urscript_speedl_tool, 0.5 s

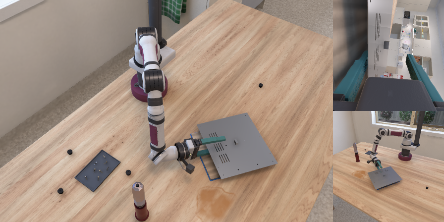R 211 933 600, 95 13 28, 13 -99 4, 64. Camera 986, 1 77 63, 100 -1 0

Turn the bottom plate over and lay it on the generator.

speedl(in_tool([0.000, -0.010, -0.060, 0.00, 0.00, 0.00]), a=5)
rq_move(52)
